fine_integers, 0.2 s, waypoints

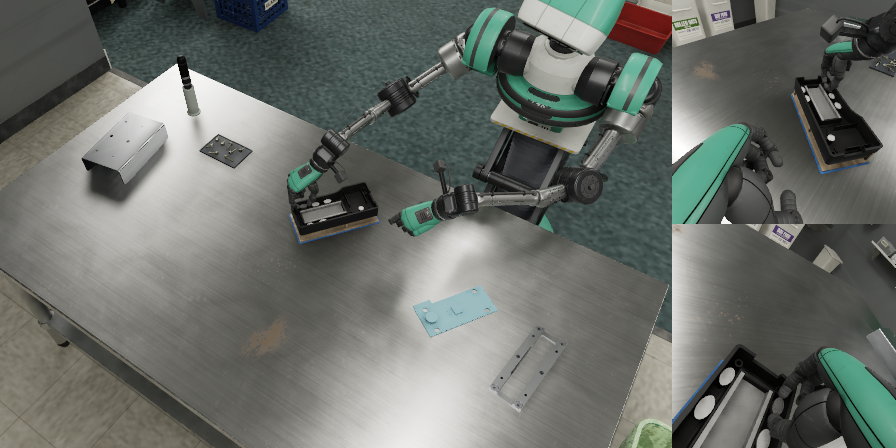R 645 -458 65, 0 0 -100, 79 -61 0, 10, tips 15 29 123, 15 64 124, 6 44 71, -10 40 63, -21 39 57. L 564 -168 123, -43 -43 -79, -82 55 15, 16, tips 17 -25 107, 17 -69 108, 6 -43 74, -9 -40 66, -22 -39 60. Base. Camera 1529 248 1349, -53 -35 -77, -55 83 -1
64471,-45817,6460,28196,13807,36,975,1514,2928,12347,1536,6439,12439,621,4368,7115,-962,3998,6329,-2121,3931,5685,56421,-16843,12288,12287,-21714,2275,1602,1681,-2496,10671,1728,-6860,10773,646,-4337,7417,-949,-4027,6586,-2150,-3901,5956,0,0,0

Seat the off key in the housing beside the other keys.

64440,-45751,6501,28197,13808,39,903,1504,3009,12326,1528,6405,12427,615,4360,7007,-963,4098,6180,-2140,3976,5572,56415,-16836,12292,12287,-21716,2276,1588,1674,-2480,10671,1722,-6792,10767,648,-4335,7363,-953,-3952,6573,-2062,-3926,5984,-7,3,-3
